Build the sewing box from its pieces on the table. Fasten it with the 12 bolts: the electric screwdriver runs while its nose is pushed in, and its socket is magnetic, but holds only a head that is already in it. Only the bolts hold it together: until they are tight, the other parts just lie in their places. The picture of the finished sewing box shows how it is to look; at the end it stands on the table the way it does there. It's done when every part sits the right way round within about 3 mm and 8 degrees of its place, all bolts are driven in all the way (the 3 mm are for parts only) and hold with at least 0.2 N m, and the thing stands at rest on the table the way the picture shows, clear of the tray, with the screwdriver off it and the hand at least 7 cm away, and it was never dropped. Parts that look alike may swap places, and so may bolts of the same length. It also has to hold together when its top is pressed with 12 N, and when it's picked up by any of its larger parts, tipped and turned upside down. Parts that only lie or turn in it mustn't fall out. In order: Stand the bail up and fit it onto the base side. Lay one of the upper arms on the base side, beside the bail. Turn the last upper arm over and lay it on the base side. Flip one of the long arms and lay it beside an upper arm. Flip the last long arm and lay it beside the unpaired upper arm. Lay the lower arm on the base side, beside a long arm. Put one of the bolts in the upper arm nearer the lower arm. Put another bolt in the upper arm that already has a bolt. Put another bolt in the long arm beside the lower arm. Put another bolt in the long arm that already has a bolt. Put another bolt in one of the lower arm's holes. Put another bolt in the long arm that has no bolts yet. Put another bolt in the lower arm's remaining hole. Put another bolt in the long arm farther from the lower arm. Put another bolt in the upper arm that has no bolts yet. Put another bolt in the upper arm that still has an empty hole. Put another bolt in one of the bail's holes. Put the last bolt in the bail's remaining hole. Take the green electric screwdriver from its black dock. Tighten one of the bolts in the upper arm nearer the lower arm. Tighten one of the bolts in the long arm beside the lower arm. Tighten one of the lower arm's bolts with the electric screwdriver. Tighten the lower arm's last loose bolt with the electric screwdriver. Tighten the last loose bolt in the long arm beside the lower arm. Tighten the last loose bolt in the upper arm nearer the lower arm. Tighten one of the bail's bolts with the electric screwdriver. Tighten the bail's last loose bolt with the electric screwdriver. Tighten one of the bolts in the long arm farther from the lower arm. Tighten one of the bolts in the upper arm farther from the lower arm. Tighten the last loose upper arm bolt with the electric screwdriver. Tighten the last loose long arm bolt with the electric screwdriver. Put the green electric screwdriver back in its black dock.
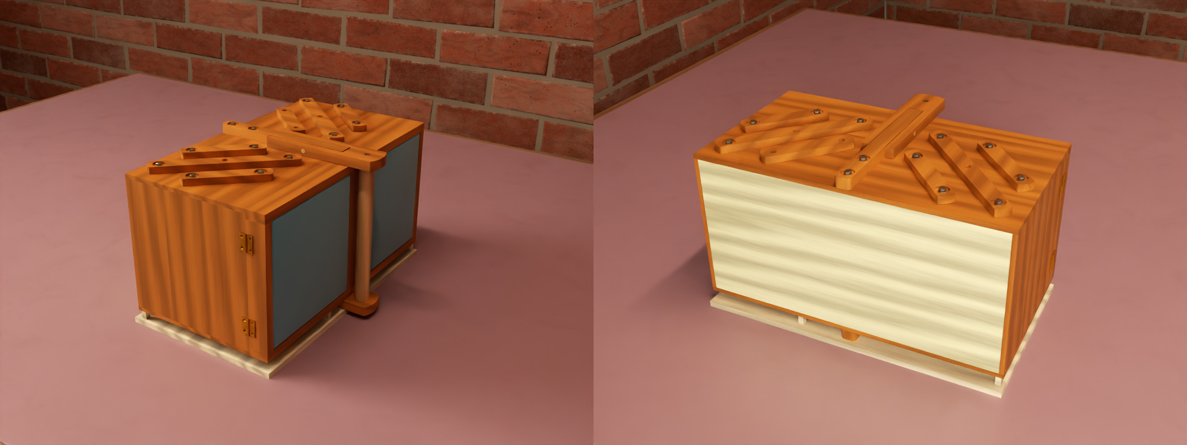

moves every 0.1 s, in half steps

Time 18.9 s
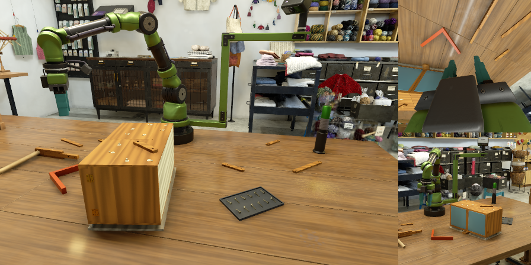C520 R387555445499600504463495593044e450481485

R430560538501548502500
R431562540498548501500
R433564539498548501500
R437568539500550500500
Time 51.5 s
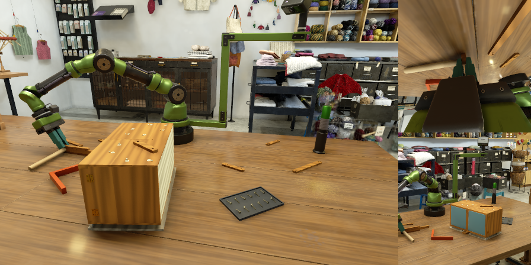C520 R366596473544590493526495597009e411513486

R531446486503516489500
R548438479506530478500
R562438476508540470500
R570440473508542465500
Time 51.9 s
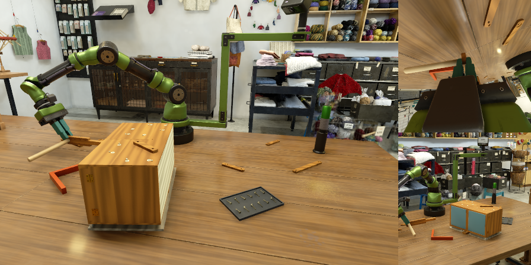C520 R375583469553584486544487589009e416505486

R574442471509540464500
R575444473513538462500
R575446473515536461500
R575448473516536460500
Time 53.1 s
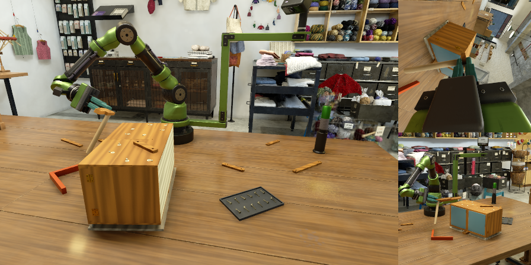C520 R423552453587530460542414528009e434488487

R564474483525514455500e508486518
R557482487523510456500e502492515
R548488491523506459500e494498513
R537494492519504466500
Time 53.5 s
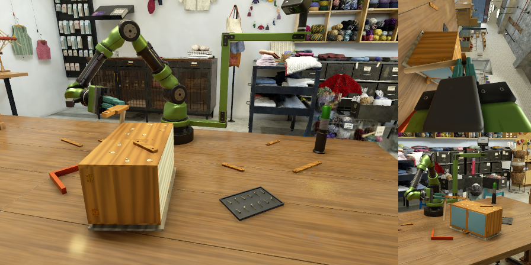C520 R436548450590508457513401508009e435486490

R527504494515502475500e488506503
R519512496509502483500
R511516498
hold
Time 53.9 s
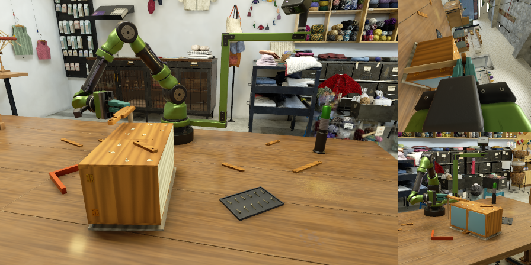C520 R440550449590500456500400501009e433488489

R502502499500500500500
R499500498
hold
hold
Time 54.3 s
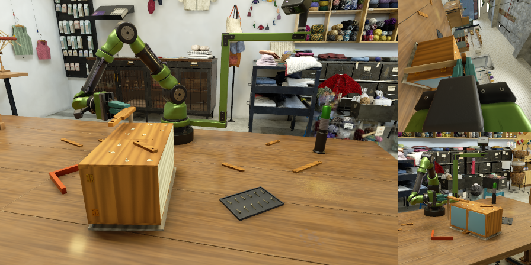C520 R440551449590500456500400501009e433488489

hold
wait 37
R500506496
R498518489
R498524485
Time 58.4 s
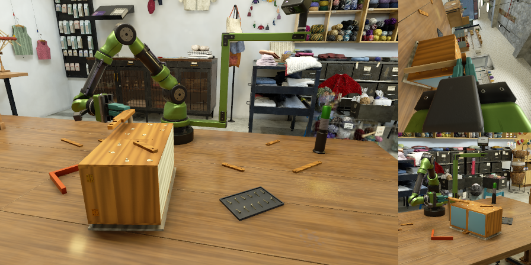C520 R440553448590499456500400501009e432489488

R500524484
R499520487
R499516491
R500512496
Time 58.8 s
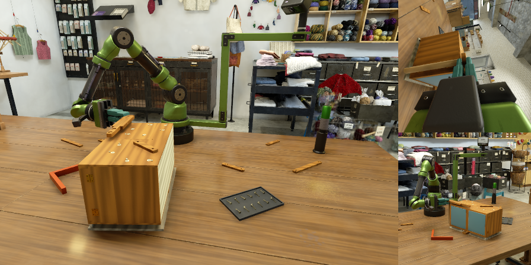C520 R440557445590500456500400501009e430492484

R499510498
R500508500
R500506500
R500504500
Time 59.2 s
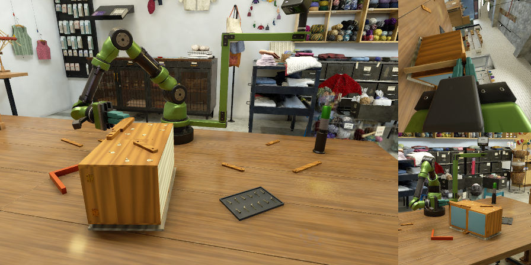C520 R440559445590500456500400501009e429493483

hold
R500502500502500499500
hold
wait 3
R500502500500500500515
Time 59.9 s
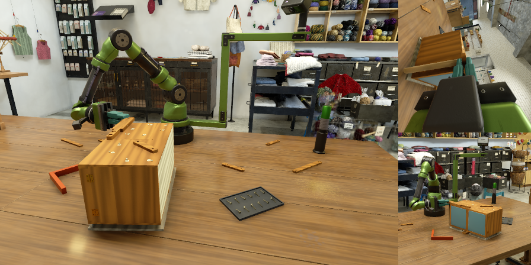C520 R440559445590499456499400501009e429494483

hold
hold
hold
hold
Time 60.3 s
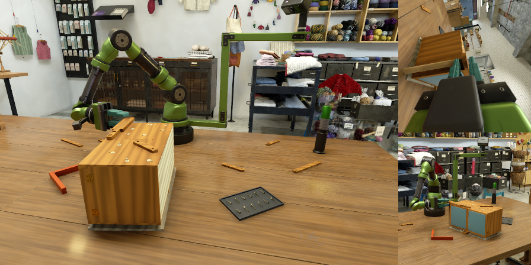C520 R440559445590498456499400501023e428494483

hold
R493500504
R481500511
R470500515
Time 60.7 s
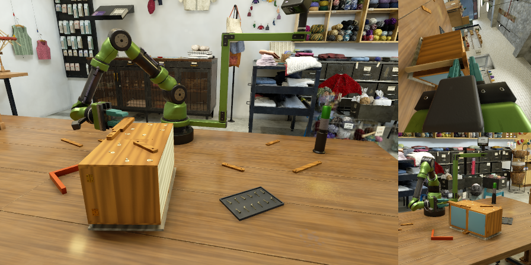C520 R438559446590499456499400501024e427494484

R467500515
R475500512
R488500507
hold
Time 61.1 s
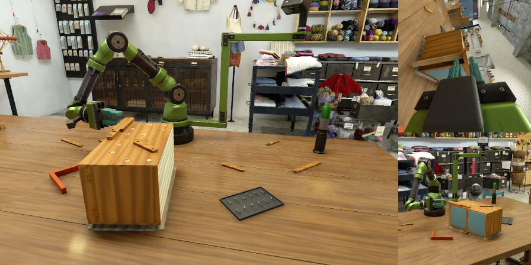C520 R433559449590499456499400501024e424496487

hold
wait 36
R497498499502500503524
R495488499503500512500
R495478499503500526500
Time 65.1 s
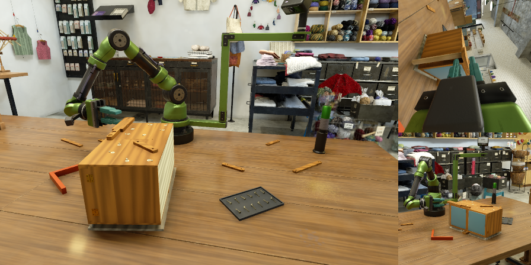C520 R432557448589505455505400499024e426494487

R501478495507498540500
R509482488510496550500
R514486485510494554500
R516488484510494554500
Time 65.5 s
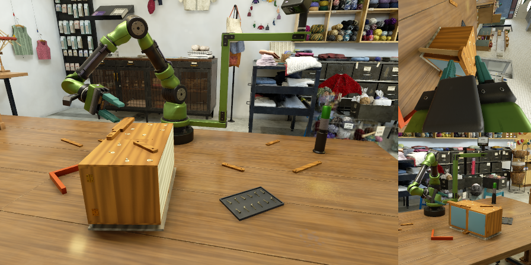C520 R434553446582541460542409493048e443483486

R515488482511494551500
R515488482511492551500
R513490483512490553500
R513490483514490552500
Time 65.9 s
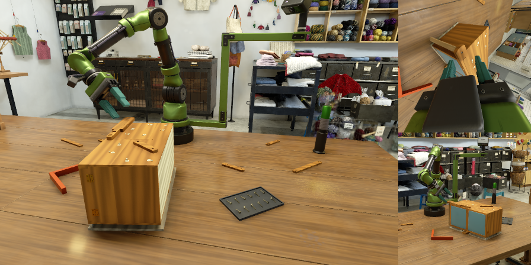C520 R438551442562572470573433490048e460475494

R514492485516488551500
R514492485516486551500
R512494484516486551500
R510496485517486550500
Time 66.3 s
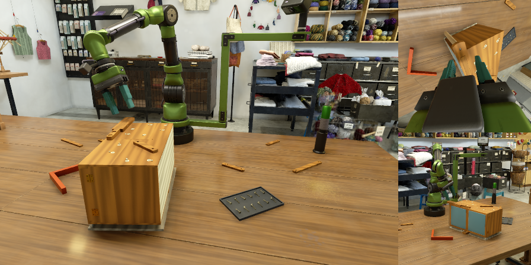C520 R440550439537591483592462492048e468472504

R511500487519486549500
R509504488519486545500
R506512490515490538500
R505516493511492526500
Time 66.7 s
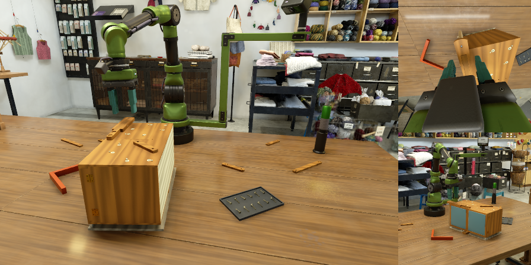C520 R442551436503600498600497499048e470471505

R502512496507496512500
hold
R500500500500500500500
hold
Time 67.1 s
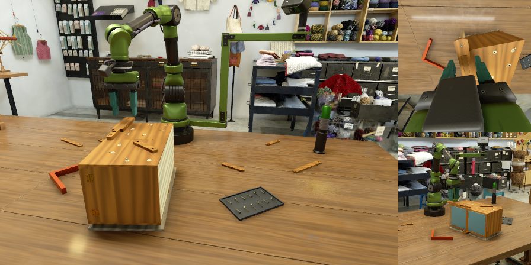C520 R442552436500600500600500500048e471472504

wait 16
R500500500500500500495
R498510501
R498524501500502500500
R497528499500502500505
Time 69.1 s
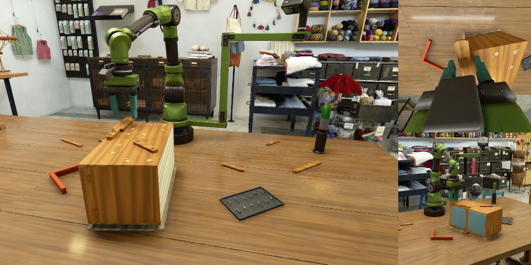C520 R442555436500600500600500499043e471472503

R499522498
R500516500
R500514500
R500510500
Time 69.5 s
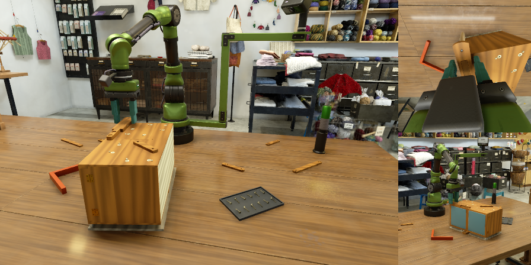C520 R442559436500600500600500499043e471472502

R500506500
R500504500
hold
hold
R501500502500500500460
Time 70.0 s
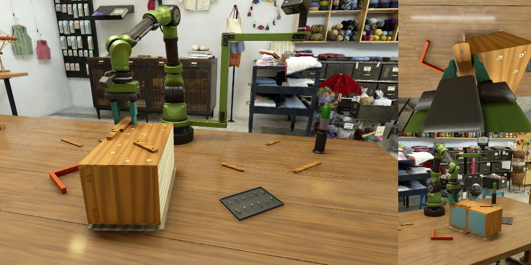C520 R442559436500600500600500499043e471472501

R501500502500500500460
R500500500500500500460
R500500500500500500462
hold
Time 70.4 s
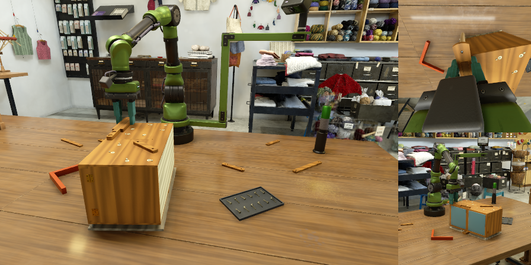C520 R442559436500600500600500499032e471472501

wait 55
R485488506503498501500
R464470514503492501500
R452460509501478502500
R451456496504464502500
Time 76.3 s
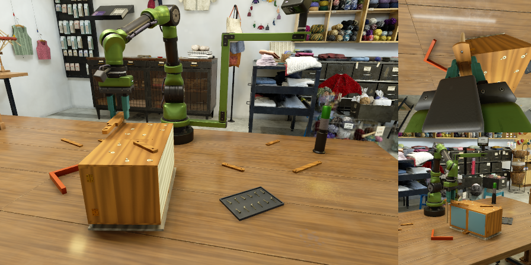C520 R436554438499600501600501507031e470472502

R460462479505454501500
R474472467505448501500
R486482460506444499500
R491486457505444497500
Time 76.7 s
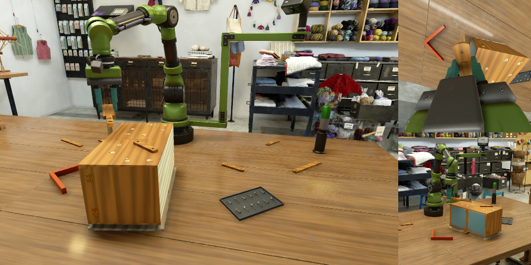C520 R430548432498600505590500543031e469474494

R496492454503446494500
R500496452502446492500
R501500451501444490500
R505500449498444489500
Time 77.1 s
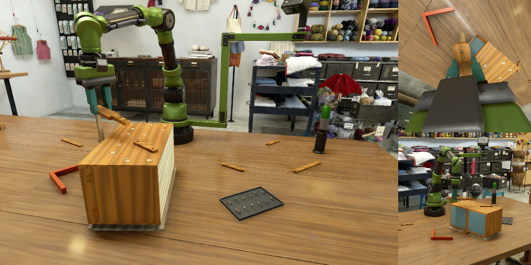C520 R429546421501600507565494576031e467478484

R507502448496446489500
R506504450495448487500
R507506452494450485500
R505508453491452484500
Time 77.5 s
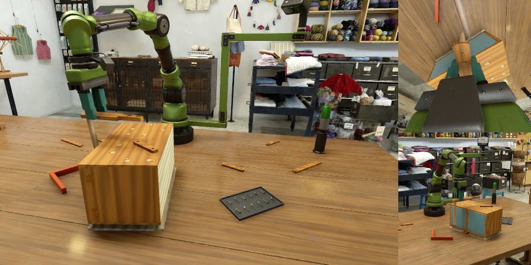C520 R431547410508600506530492595031e462483475

R506510459489458485500
R506514466489466488500
R508518474490474490500
R512522484493484495500
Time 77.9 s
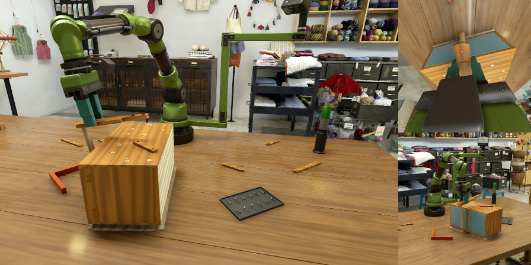C520 R432550403517599501503498600031e458487471

R509518492496492498500
R505510497
hold
hold
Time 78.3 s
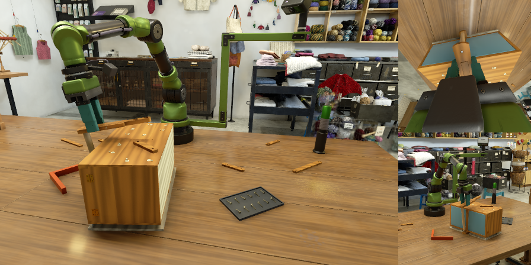C520 R433553402518598500500500600031e458487470

hold
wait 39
R504504500499500498500
R509510499500500496500
R509512499500500496500
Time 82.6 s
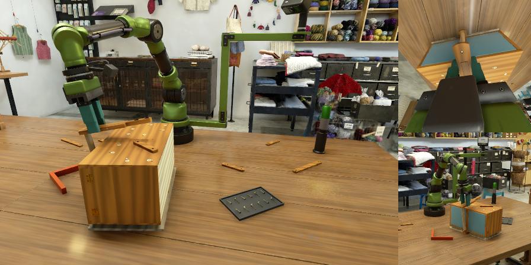C520 R434553402518598500500500600031e458487470

R507512500500498496500
R507512500
R505512501
R503510501
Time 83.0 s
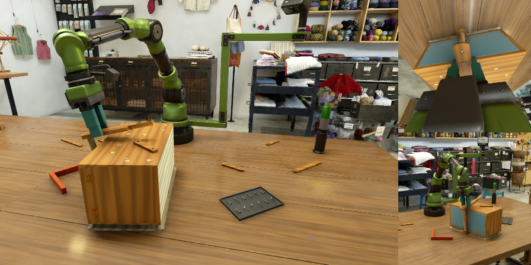C520 R436557402521598500499500600031e458488470

R500510500
R500508496
R499506491
R497504499
